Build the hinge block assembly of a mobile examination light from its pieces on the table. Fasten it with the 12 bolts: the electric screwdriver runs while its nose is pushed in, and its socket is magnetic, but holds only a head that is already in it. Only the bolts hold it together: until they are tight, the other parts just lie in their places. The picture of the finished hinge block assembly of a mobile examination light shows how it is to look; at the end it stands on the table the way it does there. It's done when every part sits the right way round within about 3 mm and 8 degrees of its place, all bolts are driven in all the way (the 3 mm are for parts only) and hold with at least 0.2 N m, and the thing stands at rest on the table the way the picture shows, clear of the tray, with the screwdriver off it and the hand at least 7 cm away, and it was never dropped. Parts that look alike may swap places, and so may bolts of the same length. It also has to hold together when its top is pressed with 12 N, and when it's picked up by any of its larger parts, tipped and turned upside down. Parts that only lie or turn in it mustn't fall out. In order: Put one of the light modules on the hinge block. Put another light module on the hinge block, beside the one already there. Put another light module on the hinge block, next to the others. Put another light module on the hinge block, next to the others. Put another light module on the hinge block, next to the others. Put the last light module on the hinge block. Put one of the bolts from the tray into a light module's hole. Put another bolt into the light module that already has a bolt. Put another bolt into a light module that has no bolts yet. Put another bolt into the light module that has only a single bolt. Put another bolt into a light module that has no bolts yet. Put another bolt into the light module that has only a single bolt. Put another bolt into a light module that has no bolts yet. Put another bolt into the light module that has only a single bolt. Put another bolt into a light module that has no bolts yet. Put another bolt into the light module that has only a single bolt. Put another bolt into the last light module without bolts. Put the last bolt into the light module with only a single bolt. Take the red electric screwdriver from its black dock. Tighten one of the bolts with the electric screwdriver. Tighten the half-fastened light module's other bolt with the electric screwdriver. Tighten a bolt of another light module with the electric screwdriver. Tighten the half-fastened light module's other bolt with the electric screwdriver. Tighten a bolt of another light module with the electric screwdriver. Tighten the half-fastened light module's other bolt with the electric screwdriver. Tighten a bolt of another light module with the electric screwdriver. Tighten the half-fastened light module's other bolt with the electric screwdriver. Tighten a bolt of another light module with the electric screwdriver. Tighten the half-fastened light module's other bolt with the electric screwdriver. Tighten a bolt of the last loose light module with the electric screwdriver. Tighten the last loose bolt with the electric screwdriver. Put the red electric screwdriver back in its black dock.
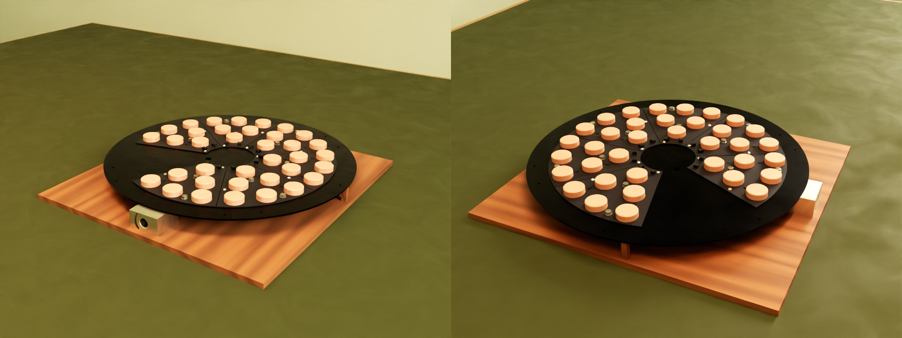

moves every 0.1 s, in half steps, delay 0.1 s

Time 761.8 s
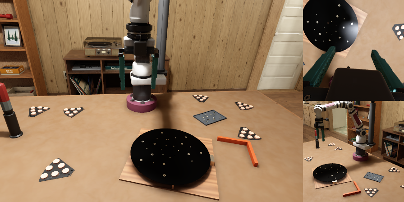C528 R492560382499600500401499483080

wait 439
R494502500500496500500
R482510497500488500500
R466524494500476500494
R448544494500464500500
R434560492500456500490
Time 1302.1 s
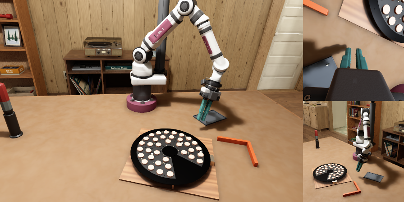C528 R562618434478596481403476494010

R541508552502550475500
R540510549503548477500
R539512546504546480500
R532518539502538484500
R523526529501528487500
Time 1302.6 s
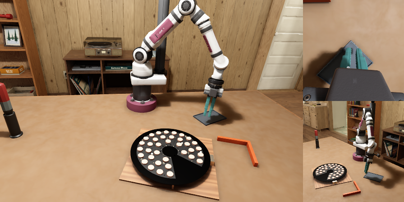C528 R573620448491599488407496536010

R513532516501516492500
R506534507502508494500
R501524503
hold
hold
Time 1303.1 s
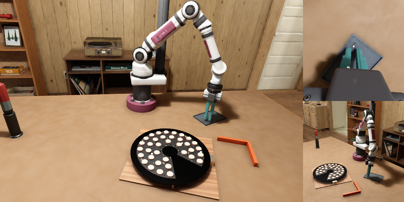C528 R575628451494599489411500546010

hold
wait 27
R499502497
R498506495
R500510496
R501512498
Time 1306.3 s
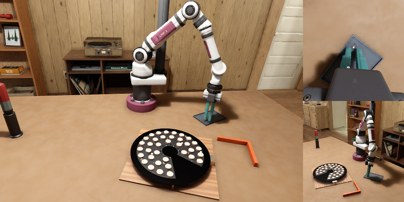C528 R575628450495599490411500546010

R500510500
R499508502
R499506502
hold
hold
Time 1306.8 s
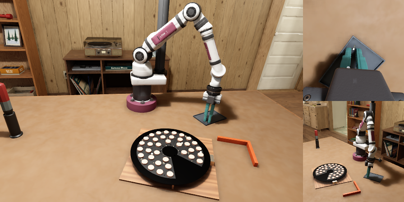C528 R575630450495599489411500546010

hold
hold
hold
hold
hold
hold
hold
hold
hold
hold
R500502500500500500490
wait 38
R500494500
R500474500
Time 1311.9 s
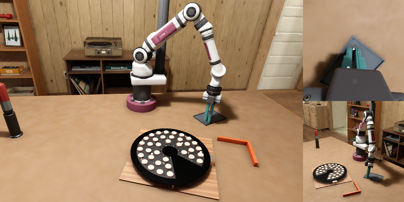C528 R575630450495599489411500546006

R494460489504506502500
R482460465512516503500
R472468441518526503500
R464474425524534504500
R460480419529538499500
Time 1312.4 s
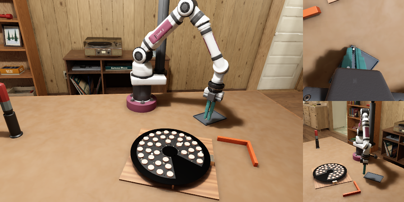C528 R571621441493600501419494558006

R460482419529540493500
R461482417528540485500
R460486414525538480500
R459490410523538475500
R460494408519536471500
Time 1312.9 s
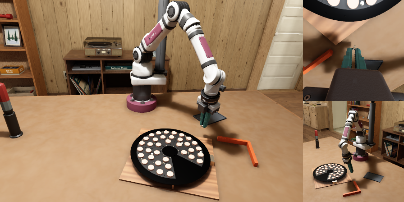C528 R561616419511595528442483580006

R460496408512534466500
R458498407506534464500
R455498406501532466500
R449498408497530466500
R444498410492528466500
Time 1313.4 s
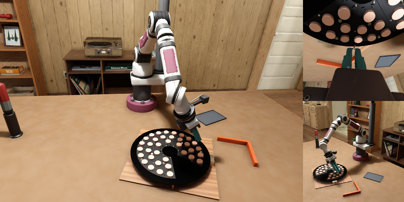C528 R550614394549583528465490593006

R441498413490528468500
R435500417488528471500
R429500421485528472500
R424500427482526475500
R427500435481524477500
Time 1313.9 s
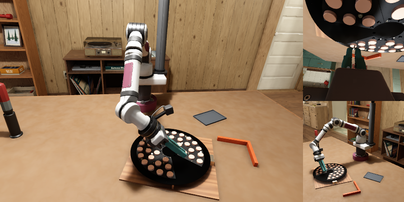C528 R533613371575566505488506599006

R439506444483520482500
R452514459488516487500
R469522474492510492500
R487528490
R496528498498502499500
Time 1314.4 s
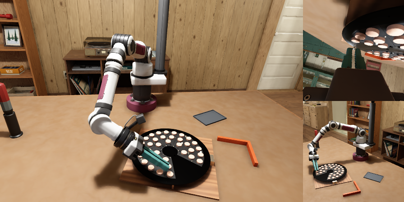C528 R520616359583555488503518598006

hold
hold
hold
hold
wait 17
R501502498
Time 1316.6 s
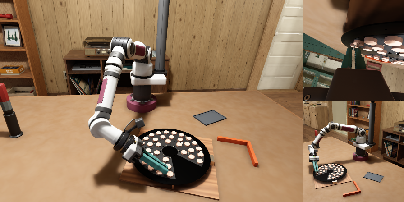C528 R520619359583554487504518598006

R502504496
R501504498
R501504498
R500504500
R500506500
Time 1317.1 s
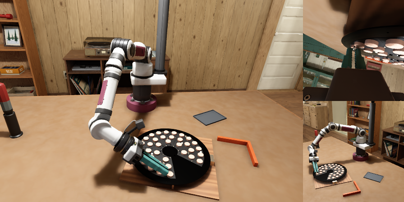C528 R520620359583554487504518598006

hold
R498502499
hold
R500502500
hold
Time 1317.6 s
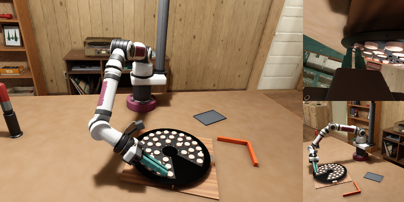C528 R520620359583554487504518598006

hold
hold
hold
hold
R500500500500500500514
